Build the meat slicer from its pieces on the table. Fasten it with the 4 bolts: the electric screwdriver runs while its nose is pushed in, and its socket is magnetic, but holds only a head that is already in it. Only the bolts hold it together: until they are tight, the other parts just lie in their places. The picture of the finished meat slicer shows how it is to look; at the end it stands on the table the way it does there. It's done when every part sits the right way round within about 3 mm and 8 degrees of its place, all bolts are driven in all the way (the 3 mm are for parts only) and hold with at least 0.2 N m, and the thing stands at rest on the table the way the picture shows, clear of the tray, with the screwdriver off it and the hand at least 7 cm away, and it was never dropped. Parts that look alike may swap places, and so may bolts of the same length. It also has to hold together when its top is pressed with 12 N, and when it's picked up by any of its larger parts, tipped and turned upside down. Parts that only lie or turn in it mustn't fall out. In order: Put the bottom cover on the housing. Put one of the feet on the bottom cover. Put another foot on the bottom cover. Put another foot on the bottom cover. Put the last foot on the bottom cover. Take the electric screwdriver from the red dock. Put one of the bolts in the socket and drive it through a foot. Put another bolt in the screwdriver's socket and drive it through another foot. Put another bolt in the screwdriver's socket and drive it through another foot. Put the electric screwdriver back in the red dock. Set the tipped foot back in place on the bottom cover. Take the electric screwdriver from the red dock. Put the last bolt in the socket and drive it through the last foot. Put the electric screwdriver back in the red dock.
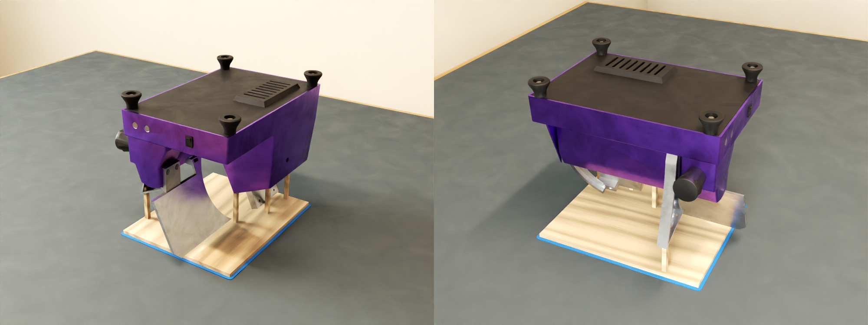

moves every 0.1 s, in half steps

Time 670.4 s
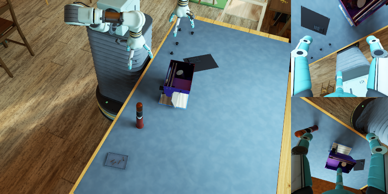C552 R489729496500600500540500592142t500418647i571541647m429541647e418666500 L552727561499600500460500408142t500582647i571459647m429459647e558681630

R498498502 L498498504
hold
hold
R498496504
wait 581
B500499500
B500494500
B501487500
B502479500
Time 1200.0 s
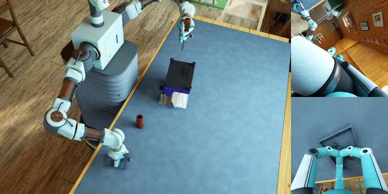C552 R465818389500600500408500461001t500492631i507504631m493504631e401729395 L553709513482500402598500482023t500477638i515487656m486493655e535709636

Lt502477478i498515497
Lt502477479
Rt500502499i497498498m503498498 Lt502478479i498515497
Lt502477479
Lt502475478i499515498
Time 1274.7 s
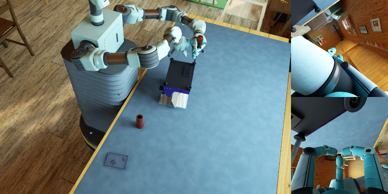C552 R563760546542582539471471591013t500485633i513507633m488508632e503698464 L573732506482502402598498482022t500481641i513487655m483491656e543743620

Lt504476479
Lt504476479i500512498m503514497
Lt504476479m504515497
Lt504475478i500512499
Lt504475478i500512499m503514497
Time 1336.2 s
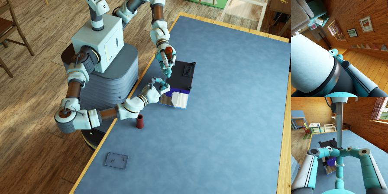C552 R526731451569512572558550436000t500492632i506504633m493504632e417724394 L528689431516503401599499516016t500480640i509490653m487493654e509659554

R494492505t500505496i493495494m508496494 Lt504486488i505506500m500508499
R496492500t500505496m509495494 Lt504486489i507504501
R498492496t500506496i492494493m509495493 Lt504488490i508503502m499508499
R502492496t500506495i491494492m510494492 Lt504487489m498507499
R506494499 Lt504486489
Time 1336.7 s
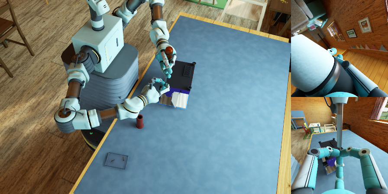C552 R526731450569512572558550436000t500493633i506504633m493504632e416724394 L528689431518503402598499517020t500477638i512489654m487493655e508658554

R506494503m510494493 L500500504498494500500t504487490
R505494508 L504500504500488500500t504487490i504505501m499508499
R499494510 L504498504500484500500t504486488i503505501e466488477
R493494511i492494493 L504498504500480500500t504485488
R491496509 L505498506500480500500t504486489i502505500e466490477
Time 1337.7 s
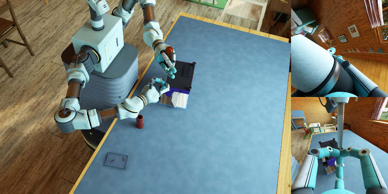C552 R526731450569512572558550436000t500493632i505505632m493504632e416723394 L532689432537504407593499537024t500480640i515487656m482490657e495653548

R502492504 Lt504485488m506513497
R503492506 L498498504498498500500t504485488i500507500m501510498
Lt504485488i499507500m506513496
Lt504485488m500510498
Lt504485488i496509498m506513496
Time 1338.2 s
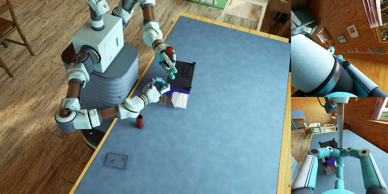C552 R526731451569512572558550436000t500493632i505505632m493504632e417723394 L532689432539503408592498539025t500480640i517485657m484491656e494653548

Ri491492491 Lt504485488i495510498m500509498
Lt504485488i494511497m505512496
Rm512493491 Lt504485488i493512497m505512495
Lt504485488i493512496m499509497
Rt500508493 Lt504485488i498509498m501510496
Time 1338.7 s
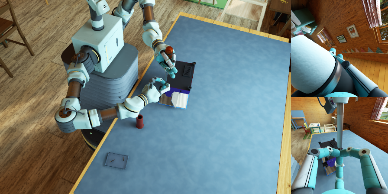C552 R527731451569512572558550436000t500493632i505504632m493504632e417723394 L532689432539503408592499539019t500480640i512486656m488495654e494653548

Lt504485488i494512496m495506499
Rm511494491 Lt504485488i500510498m494505500
Rt500506494i493493493m509495493 Lt504485488i494513496m493504501
R498496502t500505496i495494495m508496495 Lt504485488i495513496m493503501
R500500502i496495496m507496496 Lt504485488i501510497m493503501
R500504500t500504496i497495496m506497496 Lt504485488m494503501
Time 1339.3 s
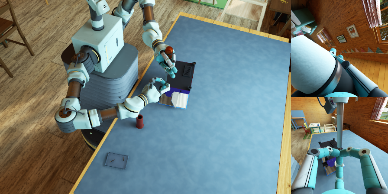C552 R527731451569512572558550436000t500493632i506504632m493504632e417723394 L532689432539503408592499539021t500480640i512487656m484493654e494653547

R498508500t500503497i498496498m505497497 Lt504485488i502510497
R498514502 Lt504486488i505507498
R498518502i498497498 Lt504486488i507505500m497505500
R498522504m504498497 Lt504486489i509503502m498505500
R498522502t500504497 Lt504488490i510502502
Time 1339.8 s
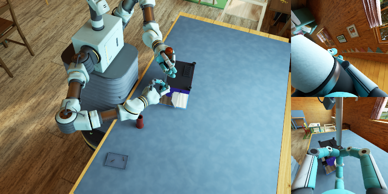C552 R527734450569512572558550436000t500492632i506504633m493503632e417725394 L532689432539503408592499539022t500477637i511490652m482492655e495654547

R498520502 Lt504487489i503506501m499506500
Lt504486489i507503502m500507499
Lt504488490i499507500m502507499
Lt504487489m502508499
R498498504 Lt504487489i497507499m502508499
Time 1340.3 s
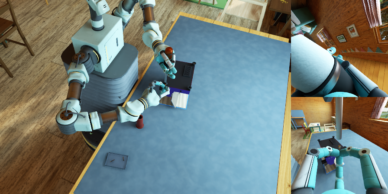C552 R527737450569512572558550436000t500492632i506504633m493503632e417727394 L532689432539502408592499539023t500478638i514489655m484491656e495654547

Lt504487490i501505500
Lt504487490i500505500
Lt504487490
Lt504485488i498507499m501509498
Lt504486488i497507499
Lt504485488i497508499m501509498
Lt504486489i497508499m500508499
Lt504486489m500508499
Lt504486489
Ri498498499 Lt504485488m500508499
Lt504485488i496509498
Lt504485488m500508499
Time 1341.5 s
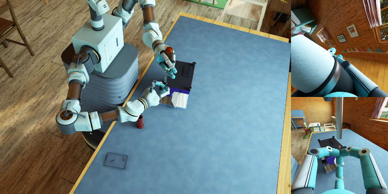C552 R527737450569512572558550436000t500492632i506504633m493503632e417727394 L532689432539502408592499539021t500480640i514487656m485492655e495654547

Lt504486488
Lt504485488
Lt504486489
Lt504487490
Lt504486488
Lt504485488i499507499m501509498
Lt504486488
Lt504487490
Lt504487489i499507499
Lt504486489m500509499
Lt504486489
Lt504486489i500507500m499508499
Lt504485488m499508499
Lt504485488
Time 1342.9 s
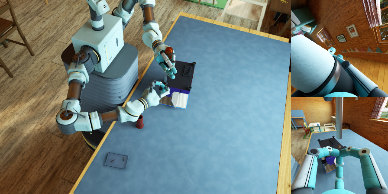C552 R527737450569512572558550436000t500492632i506504633m493503632e417727394 L532689432539502408592499539023t500480640i516485657m485492655e495654547

Lt504485488i496510498
Lt504485488
Lt504485488
Lt504485488
Lt504485488i498509498
Lt504485488
Lt504486488
Lt504486488i498509499
Lt504486489i498509499
R498494504t500505496m505498497 Lt504487490i499508499
R499490506 Lt504486489i500508499
R499488506t500504498i497498498 Lt504485488m500508499
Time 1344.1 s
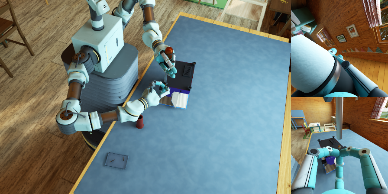C552 R527737450569512572558550436000t500492632i506504633m493503632e417726394 L532689432539502408592499539020t500480640i511488655m485492655e495654547

R499486508 Lt504485488
R499486506 Lt504485488m500508499
R499490506i496497497 Lt504485488
Lt504485488i500508500
Lt504485488
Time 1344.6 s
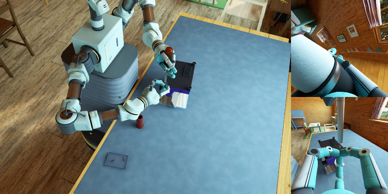C552 R527735451569512572558550436000t500492633i506504633m494504632e417726394 L532689432539502408592499539022t500480640i513487656m483491656e495654547

Lt504485488i499509499m502509498
Lt504485488
Lt504485488i494512497
Lt504485488i493513497
Lt504485488i492513496
Lt504485488i497511497
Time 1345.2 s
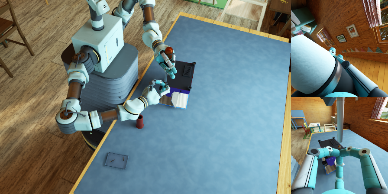C552 R527735451569512572558550436000t500492633i506504633m494504632e417726394 L532689432539502408592499539021t500480640i514487656m485493655e495654547

Lt504485488i492513496
Lt504485488i498510497
Lt504485488i493513495
Lt504485488i496512496m500507499
Lt504486488i501508498
Lt504486488i505506500
Lt504486489i505505501m499508499
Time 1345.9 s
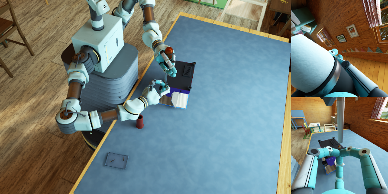C552 R527735451569512572558550436000t500492633i506504633m494504632e417726394 L532689432539502408592499539018t500478638i509491653m486492655e495654547

Lt504487490i505505501
Lt504486489i505505501
Lt504486488
Lt504486488m499507500
Lt504486489i502506500
Lt504487489m500508499
Lt504487490
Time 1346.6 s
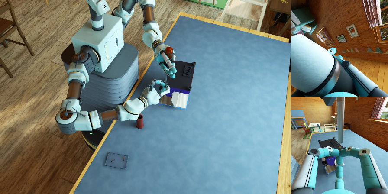C552 R527735451569512572558550436000t500492633i506504633m494504632e417726394 L532689432539502408592499539024t500479639i513488655m481490657e495654547

Lt504486489i501506500m505512497
Lt504486489m506512497
Lt504485488i500506500m507513496
Lt504485488i498507499m501510498
Lt504485488m506512496
Lt504485488m499509498
Lt504485488m499509498
Lt504485488m499509498
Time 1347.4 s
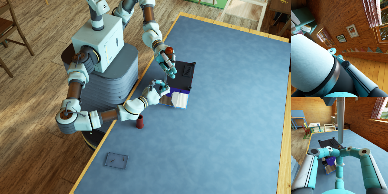C552 R527735451569512572558550436000t500492633i506504633m494504632e417726394 L532689432539502408592499539022t500480640i513487655m484491656e495654547

Lt504485488m499509497
Lt504485488m505512495
Lt504485488i499508499m502510496
Lt504485488m498508497
Lt504485488m496507498
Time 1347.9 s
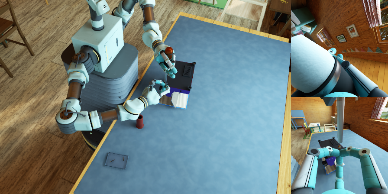C552 R527735451569512572558550436000t500492633i506504633m494504632e417726394 L532689432539502408592499539017t500480640i512488655m489495652e495654547

Lt504485488m495506500
Lt504486488m493504501
Lt504486488m495505501
Lt504486489m494504501
Lt504487490m495504501
Lt504487490
Lt504486488m496505501
Lt504485488i500508500m497505501
Lt504486488m499506500
Lt504486489m499506500
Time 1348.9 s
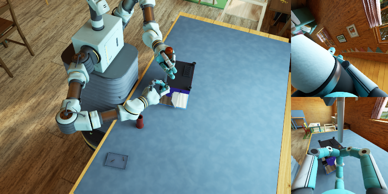C552 R527735451569512572558550436000t500492633i506504633m494504632e417726394 L532689432539502408592499539024t500479639i515486656m484492655e495654547

Lt504487489
Lt504486489i495511498m499506500
Lt504486489
Lt504486489i494511497
Lt504485488i495511497m500507499
Lt504485488i498510498m501508499
Lt504485488
Lt504485488m502509499
Lt504485488m503510498
Lt504485488i501507500m504510498
Lt504485488m503510498
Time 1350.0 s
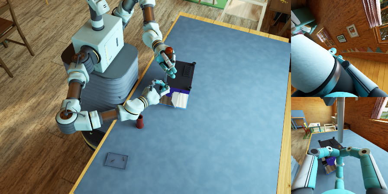C552 R527735451569512572558550436000t500492633i506504633m494504632e417726394 L532689432539502408592499539022t500480640i512488655m482490656e495654547

R496492500 Lt504485488i501508499m503510497
R494484497 Lt504485488i500508499m504511497
R493480495 Lt504485488i500508499
R496480498 Lt504485488i500508499m502510497
R498482500 Lt504485488
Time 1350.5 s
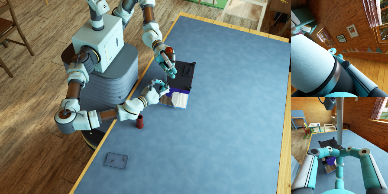C552 R526733450569512571558550436000t500492633i506504633m494504632e416725394 L532689432539502408592499539017t500480640i513488655m489494653e495654547

R498484502 Lt504485488m502509498
R500488502 Lt504485488m500508499
R500490502 Lt504485488m499508499
R500492502 Lt504485488m499508499
R498494500 Lt504485488m498508500
